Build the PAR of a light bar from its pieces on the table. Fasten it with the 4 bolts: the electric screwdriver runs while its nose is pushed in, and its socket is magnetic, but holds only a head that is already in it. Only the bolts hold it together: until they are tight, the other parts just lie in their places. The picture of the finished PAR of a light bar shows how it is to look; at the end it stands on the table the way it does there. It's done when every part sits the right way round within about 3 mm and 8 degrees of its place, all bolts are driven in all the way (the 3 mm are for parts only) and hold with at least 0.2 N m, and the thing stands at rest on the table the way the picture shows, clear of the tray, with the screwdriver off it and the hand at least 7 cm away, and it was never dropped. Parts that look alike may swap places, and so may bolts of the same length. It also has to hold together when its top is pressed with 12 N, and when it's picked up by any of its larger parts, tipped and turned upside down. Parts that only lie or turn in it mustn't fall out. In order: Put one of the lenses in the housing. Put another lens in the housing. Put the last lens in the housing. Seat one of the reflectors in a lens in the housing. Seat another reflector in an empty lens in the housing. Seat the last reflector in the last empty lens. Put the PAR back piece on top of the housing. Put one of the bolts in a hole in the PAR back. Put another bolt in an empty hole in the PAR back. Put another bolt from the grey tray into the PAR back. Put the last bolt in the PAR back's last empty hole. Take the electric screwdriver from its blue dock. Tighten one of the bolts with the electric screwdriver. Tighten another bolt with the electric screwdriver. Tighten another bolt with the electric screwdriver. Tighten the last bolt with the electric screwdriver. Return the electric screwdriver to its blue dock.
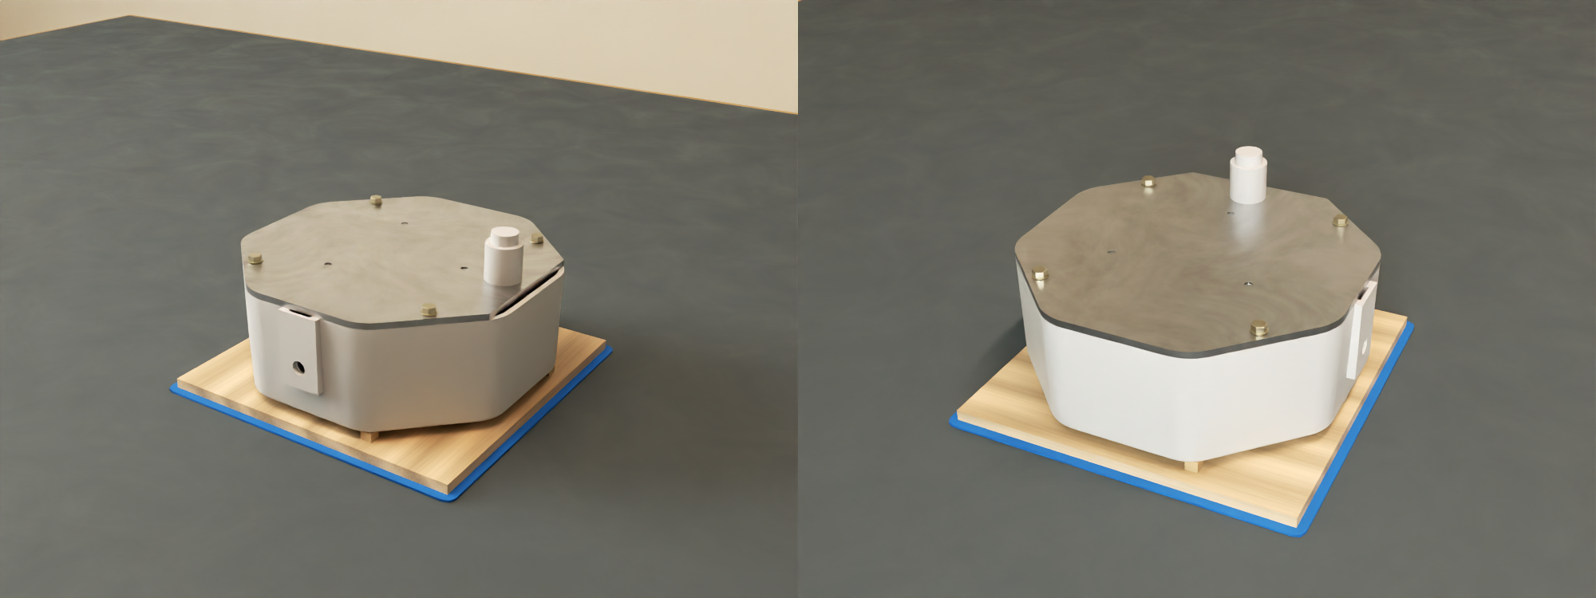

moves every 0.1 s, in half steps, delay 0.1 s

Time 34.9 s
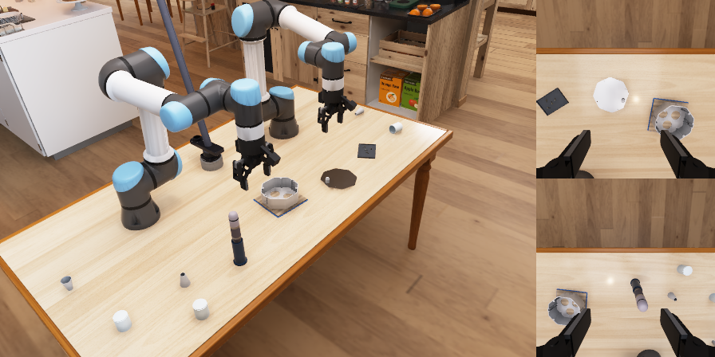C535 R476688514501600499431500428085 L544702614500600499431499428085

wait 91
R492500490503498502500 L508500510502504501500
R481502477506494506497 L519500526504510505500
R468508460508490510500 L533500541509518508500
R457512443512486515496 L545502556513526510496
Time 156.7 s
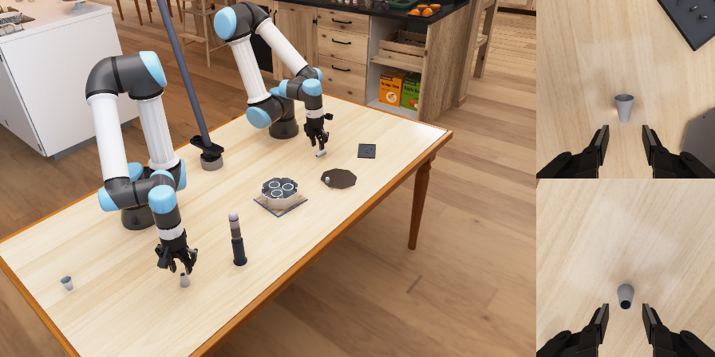C535 R410755496500600499403500524045 L535756671507600504562499422044

L500500500
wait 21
L500502500503500495500
L498504499508500491500
L496506500512500484500
L496508500518500478500
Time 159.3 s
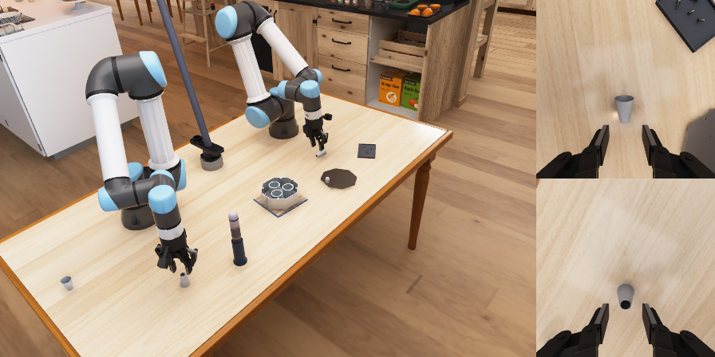C535 R410755496500600499403500524045 L534757671514599510562499422044

L497510498520500475500
L497510498521500473500
L497510498521500473500
L495510497519500472500
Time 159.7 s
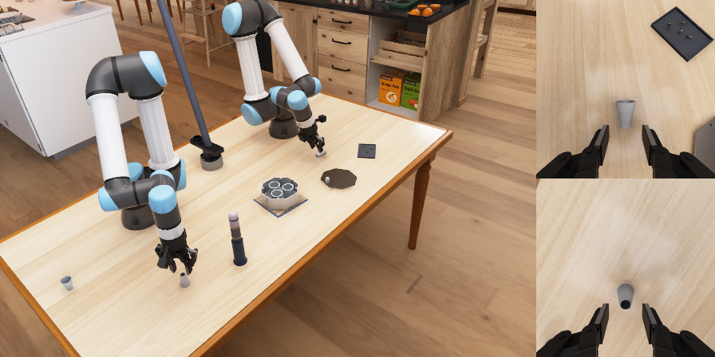C535 R410755496500600499403500524045 L534759671530593523562500422044

L495510497519500472500
L497510498521500473500
L500514500520500475500
L502520504519500476500
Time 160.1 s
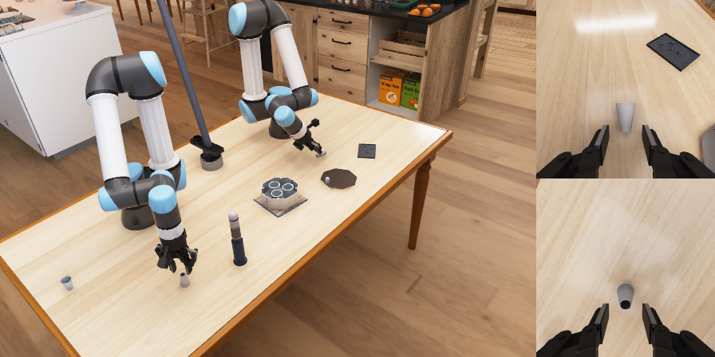C535 R410755496500600499403500524045 L533762670549578539562499422044

L507524507513500482500
L514526511
L513520510501500498500
L504508505500500500473
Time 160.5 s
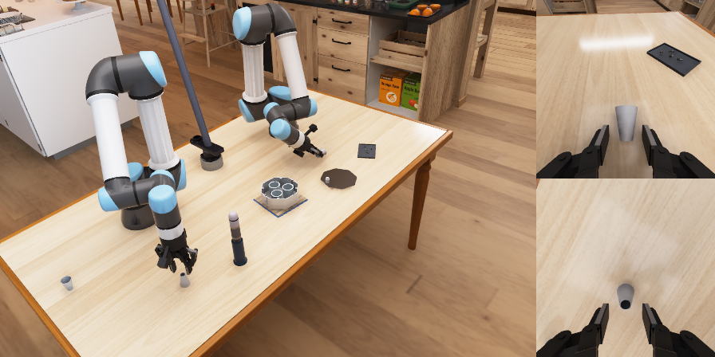C535 R410755496500600499403500524045 L535767672555571543563499422044

hold
L500500500
hold
hold
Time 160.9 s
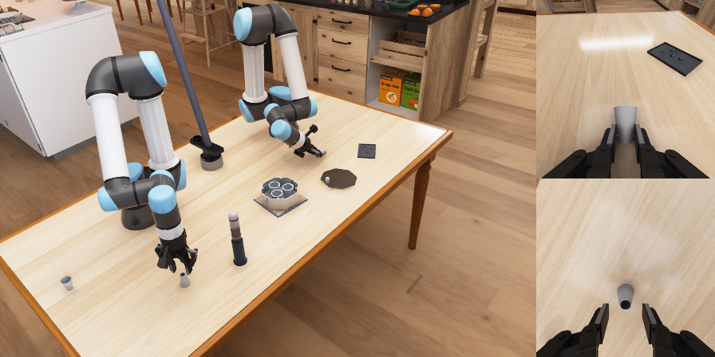C535 R410755496500600499403500524045 L535767672555571543563499422022

L500500500500500500494
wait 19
L500498500
L500488500498500503500
L498478499496500507500
L497478498489500514500
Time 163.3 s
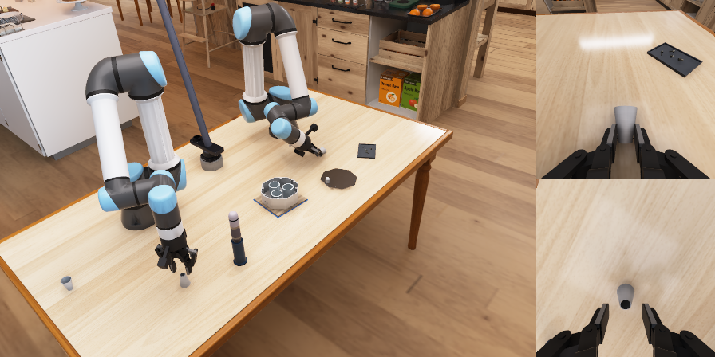C535 R410755496500600499403500524045 L535765672553573542562499422022

L496484495482500522500
L496486491478500529500
L497488489478500529500
L495488490478500529500
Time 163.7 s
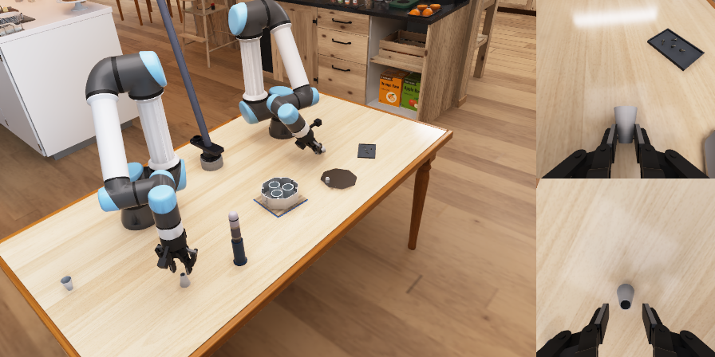C535 R410755496500600499403500524045 L534761671541586531562499422022

L493488489478500529500
L492490486478500529500
L493492484478500529500
L493494484478500529500
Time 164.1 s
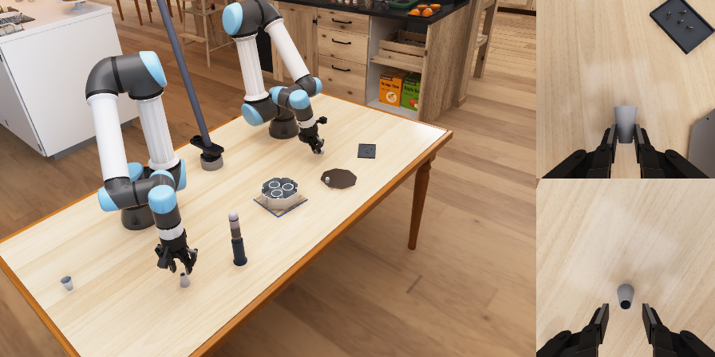C535 R410755496500600499403500524045 L533759668519597513562499422022

L493494484478500529500
L493494484478500529500
L492494483478500529500
L492496483478500529500
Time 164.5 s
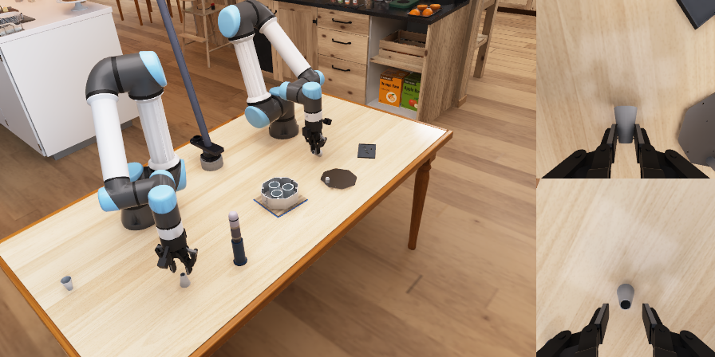C535 R410755496500600499403500524045 L531758664498600497562499422022

L492498483478500529500
L492498483478500529500
L492500483478500529500
L494500482480500530500
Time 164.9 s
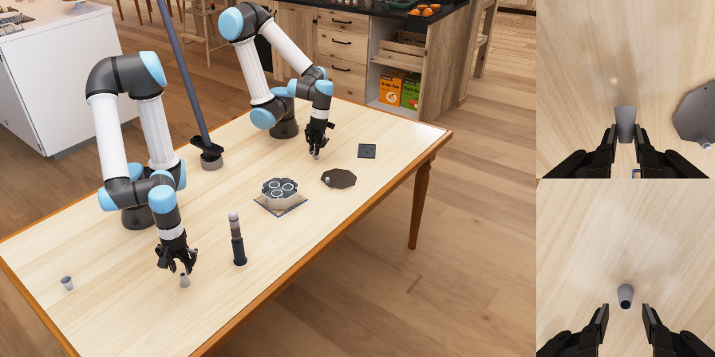C535 R410755496500600499403500524045 L529757660477595480562499422022

L494502482480500530500
L492504483478500529500
L491506485478500529500
L492506486478500529500
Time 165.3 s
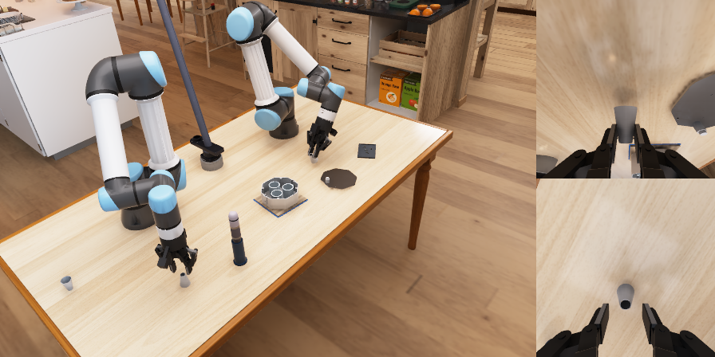C535 R410755496500600499403500524045 L528758657460585467562499422022

L494506487478500529500
L494508487478500529500
L496508488478500529500
L498512492480500525500
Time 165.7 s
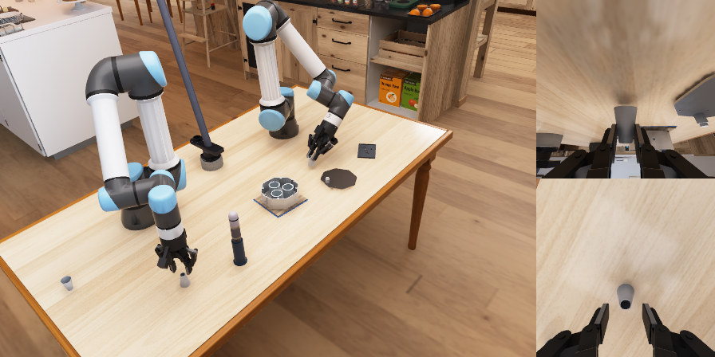C535 R410755496500600499403500524045 L527759654443568454562499422022

L499514495486500519500
L498516496491500511500
L498514499
L499508502
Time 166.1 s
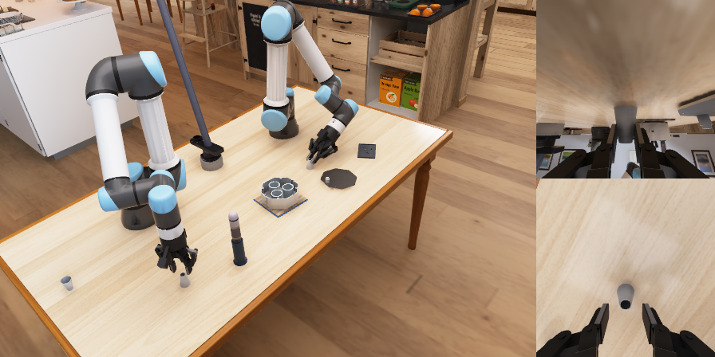C535 R410755496500600499403500524045 L526763653435556448562499422022

L499504502500500500522
hold
hold
hold
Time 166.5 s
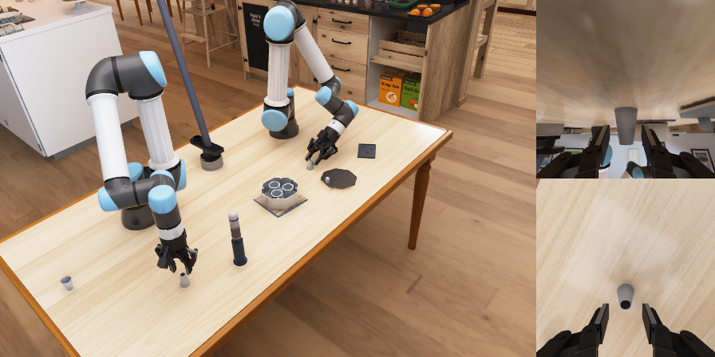C535 R410755496500600499403500524045 L526763653435555448562499422045

L500498500501500498500
L498498499506500494500
L499496497510500487500
L498494496515502479500
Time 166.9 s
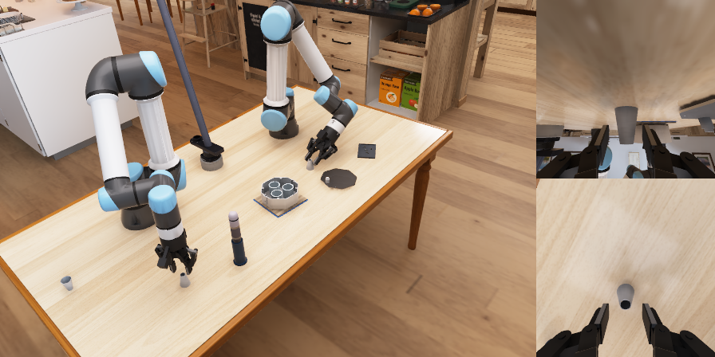C535 R410755496500600499403500524045 L526763653437559450562499422044

L497492498520502475500
L497490498522500471500
L497488498523500470500
L497490498520502470500
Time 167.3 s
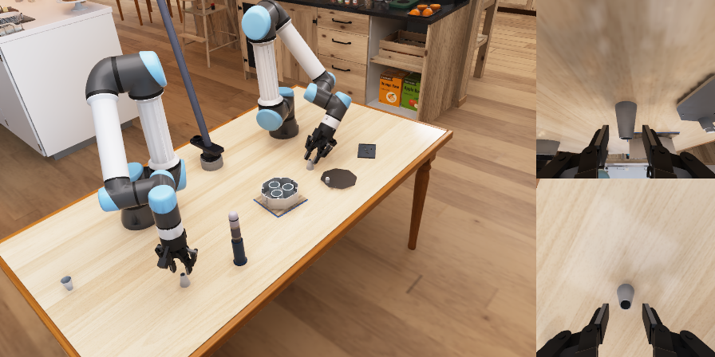C535 R410755496500600499403500524045 L525761652450577461561499421044

L498490499520502470500
L497490498522500471500
L497490498522500471500
L497490498520502470500
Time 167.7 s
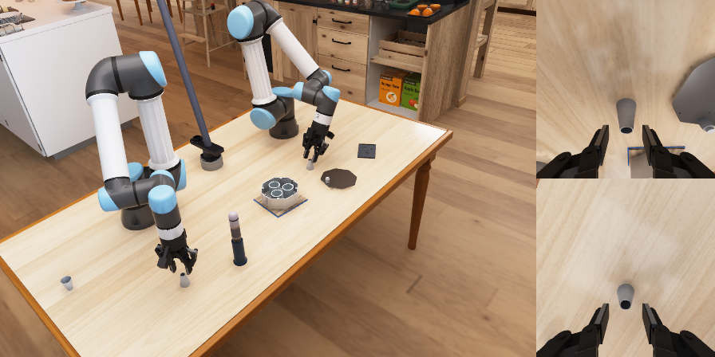C535 R410755496500600499403500524045 L525759652468591475561500420044

L498490499520502470500
L498490499520502470500
L497490498520502470500
L498490496517500475500
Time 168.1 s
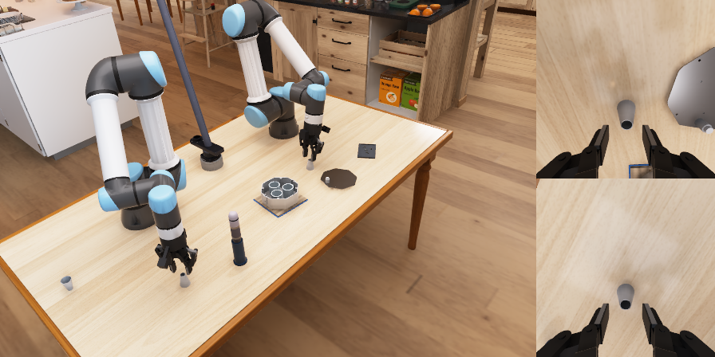C535 R410755496500600499403500524045 L524756651492599493559499419044

L498494499513500482500
L500496500
L498498499502500497500
hold
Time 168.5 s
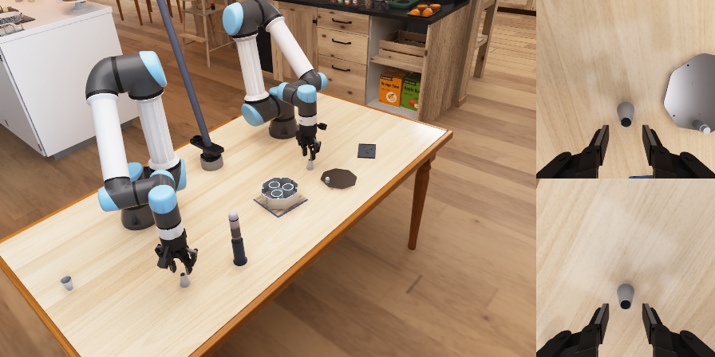C535 R410755496500600499403500524045 L523755651500600499559499420044

hold
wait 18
L500500500500500500493
L503506502
L505512503502502501486
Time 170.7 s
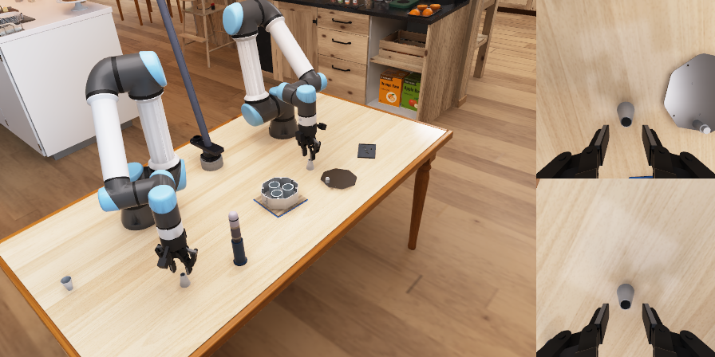C535 R410755496500600499403500524045 L524756651501600499559499420038

L507514504
L508514502499500502500
L506510501
L502504501500500500483
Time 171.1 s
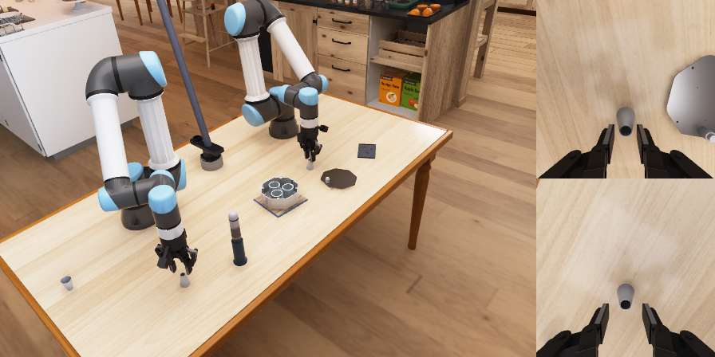C535 R410755496500600499403500524045 L525758652499600499559500419030

hold
hold
hold
L500500500500500500495
hold
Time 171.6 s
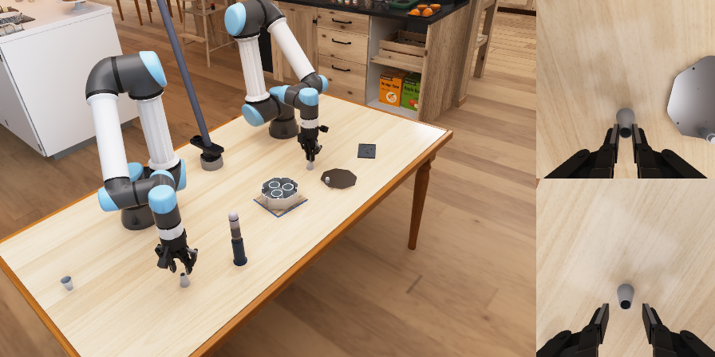C535 R410755496500600499403500524045 L525759652499600499559500419017

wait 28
L500494500
L498478499
L495460492
L489446477
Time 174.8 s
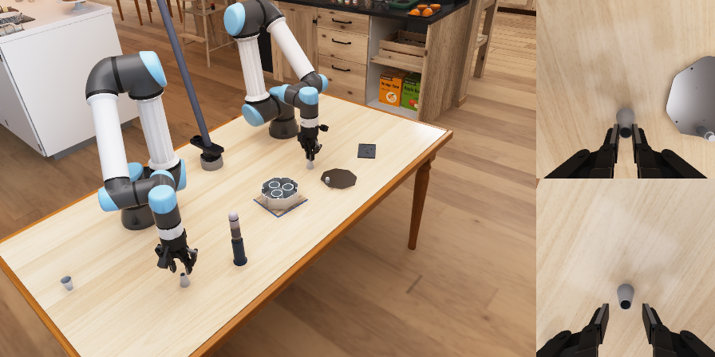C535 R410755496500600499403500524045 L525756652499600499559499419017

L478442459
L470448442502498501500
L464456429
L461466422499498502500
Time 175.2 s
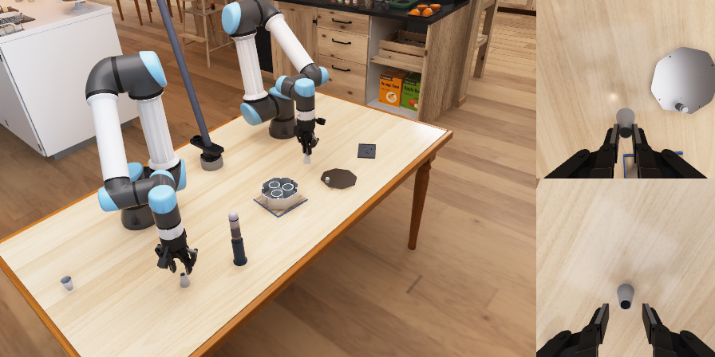C535 R410755496500600499403500524045 L519743641500600500560500420017

L460476417499498502500
L459486414499498502500
L459494409
L460500412499498502500
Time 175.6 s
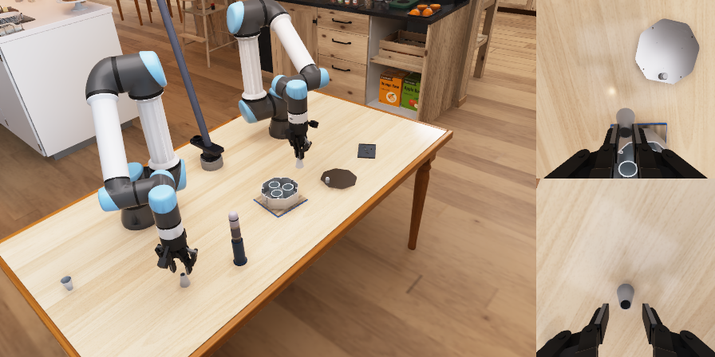C535 R410755496500600499403500524045 L510738623500600500561500421017

L460506419
L462510428497498501500
L468514438497498501500
L474518454
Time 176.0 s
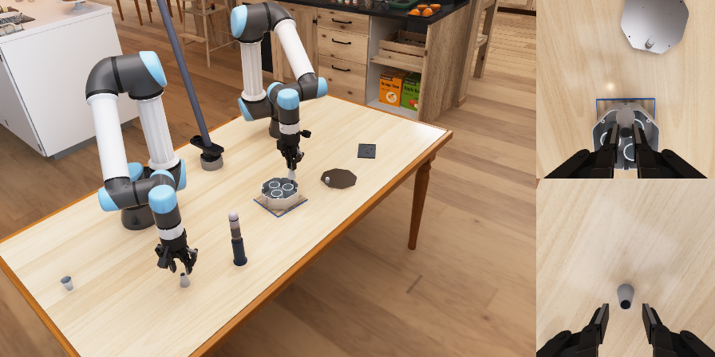C535 R410755496500600499403500524045 L502739605500600500562500421017

L484516472
L494508487
hold
hold
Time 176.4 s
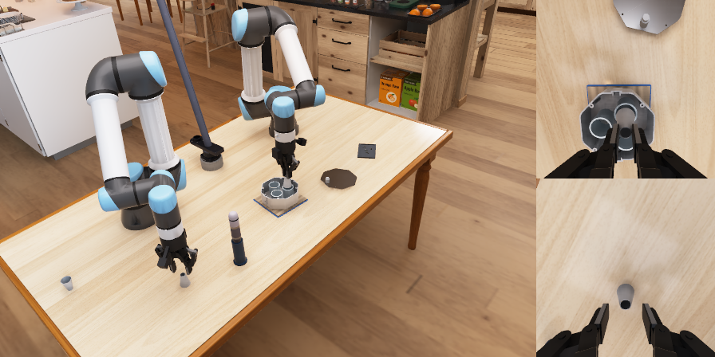C535 R410755496500600499403500524045 L499742600499600500562500422017

hold
hold
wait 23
L502504501501500498500
L502508501502500497500
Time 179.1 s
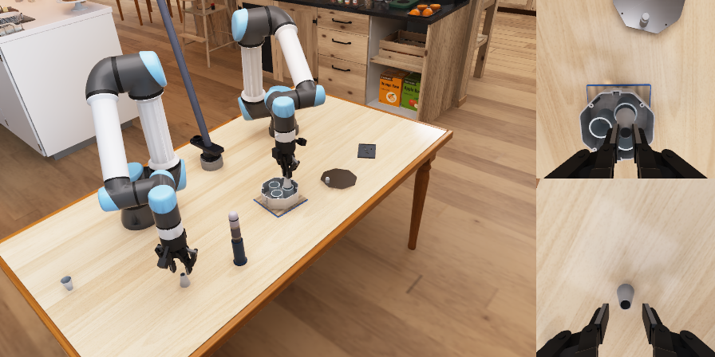C535 R410755496500600499403500524045 L499742600499600499562500422017

L502510501
L500510500
L500514500
L500518500
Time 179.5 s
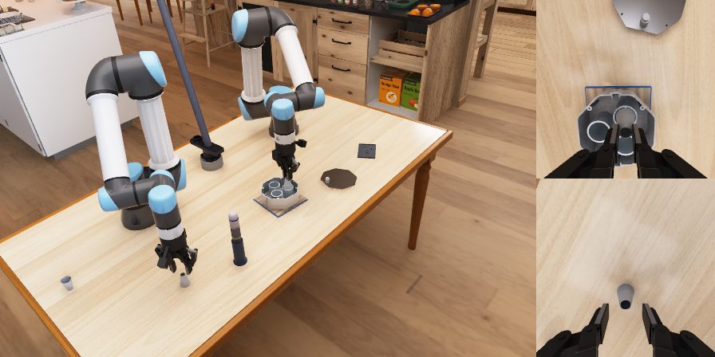C535 R410755496500600499403500524045 L499745600501600501562500422017

L500522500
L500526500
L500526500
L500524500
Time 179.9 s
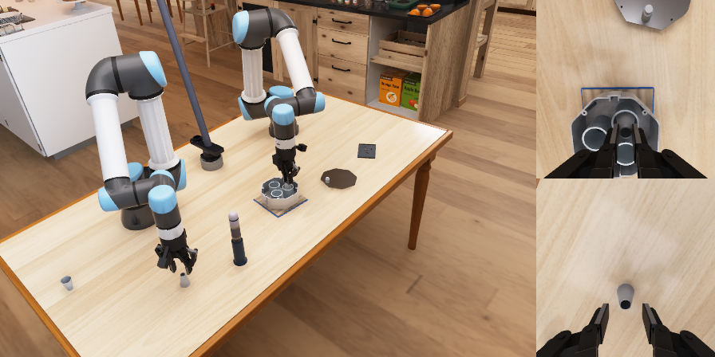C535 R410755496500600499403500524045 L499750600500600501562500422017

L500520500
L500514500
L500508500
L500506500500500500515
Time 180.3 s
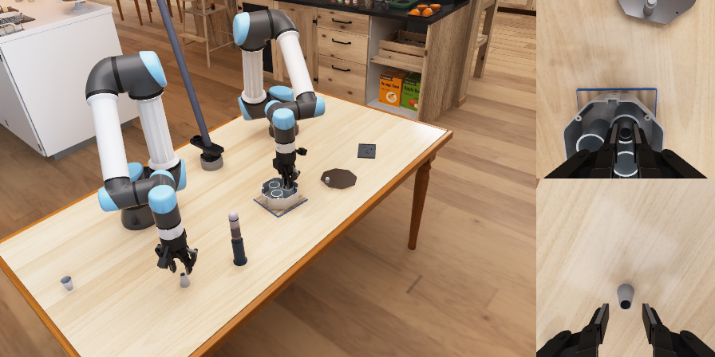C535 R410755496500600499403500524045 L499753600500600500562500422017

L500504500500500500508
hold
hold
hold
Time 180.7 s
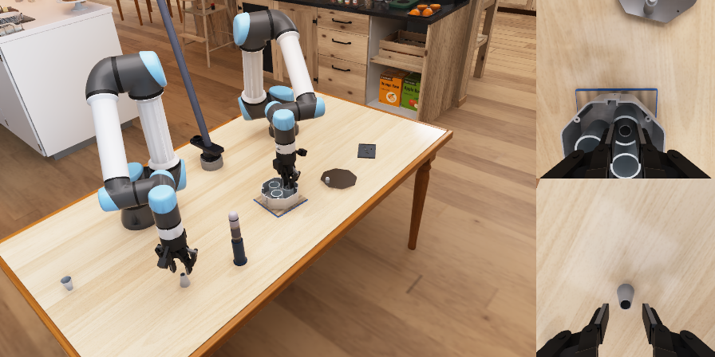C535 R410755496500600499403500524045 L499754600500600500562500422025

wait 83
R500506500500500500486 L500490500
R500520500 L502474501500502500500
R500522500 L511470505500510500505
L525482513500524500500
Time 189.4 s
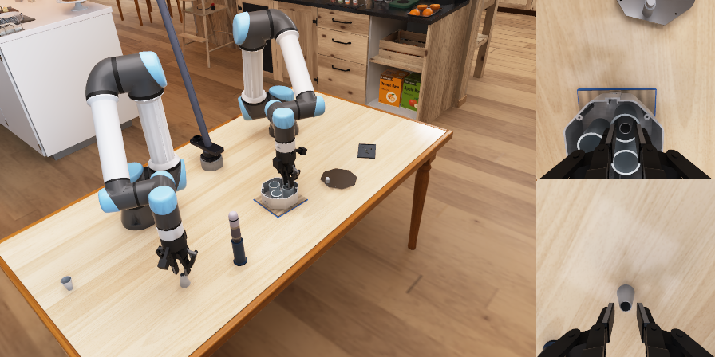C535 R410758496500600499403500524030 L500751600500600500561500420025

R500500500500498500482 L533496518499532502503
R500500500 L536500517499536502500
L536500517500536500505
L538500519500536500500
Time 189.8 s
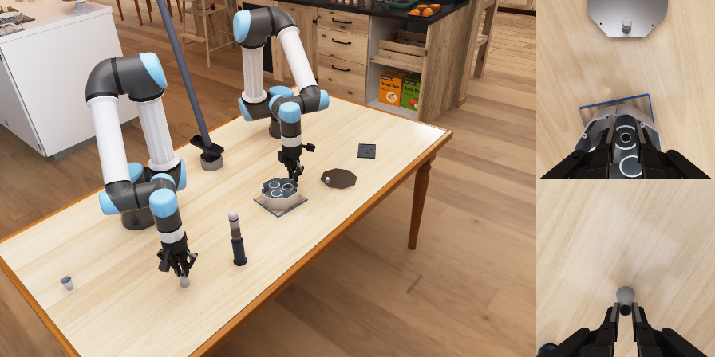C535 R410758496500600499403500523017 L506749604500600499542499409025

L538502519500536500500
L536504517500536500500
L536504517499536502500
L535504519499536502500
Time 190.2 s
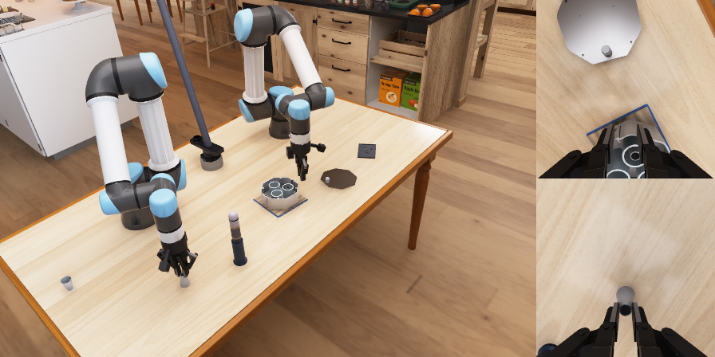C535 R410758496500600499403500523017 L515750608499600499512499401030

L536504517498536499504
L536504517498536499500
L535506519500536500500
L538506519500536500500
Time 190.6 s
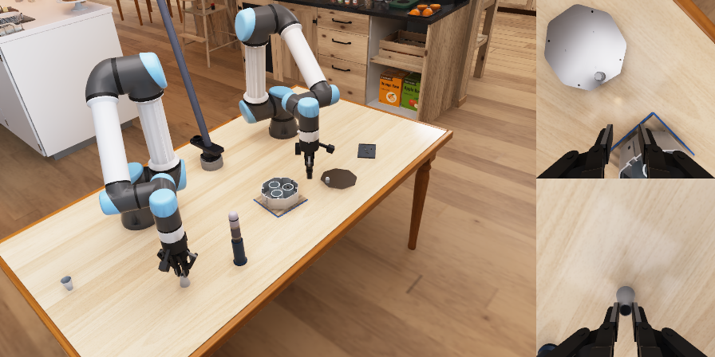C535 R410758496500600499403500523017 L523751612499600498484497401034

L536506517500536500500
L535508516500534500500
L536510517500534500505
L535512519500536500500
